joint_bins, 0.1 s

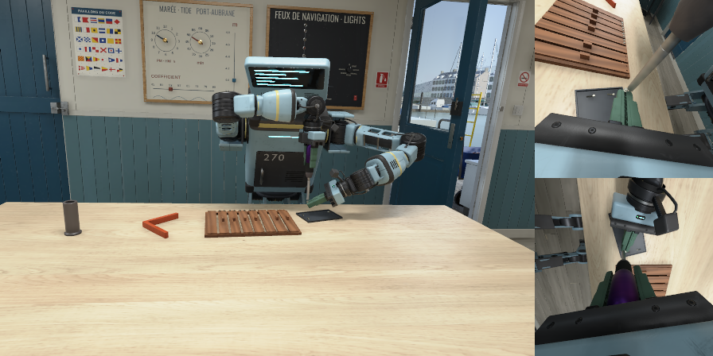R joints 141 7 -87 99 108 -92 -14, 414 43 961, 0 0 -100, 96 28 0, 34. L joints 119 49 -109 113 142 -36 113, 418 56 808, -21 -84 -51, -97 13 19, 2. Torso joints 313. Base. Camera 1620 -242 1194, -97 11 -23, 10 99 4

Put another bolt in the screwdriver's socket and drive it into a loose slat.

127 128 128 128 127 128 128 0 128 128 128 128 128 128 128 1 128 128 128 128
